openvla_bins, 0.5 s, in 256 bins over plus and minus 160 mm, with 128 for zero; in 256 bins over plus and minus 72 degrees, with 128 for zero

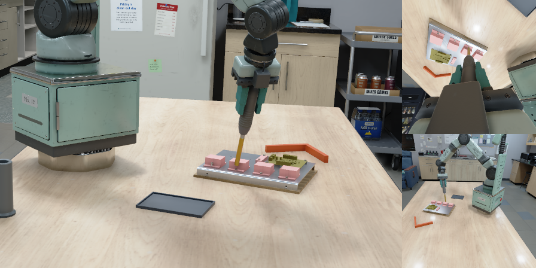R 108 -62 1529, -13 81 57, -95 5 -30, 31. Camera 502, 4 -97 -24

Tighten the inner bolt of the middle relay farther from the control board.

128 119 126 128 128 128 0
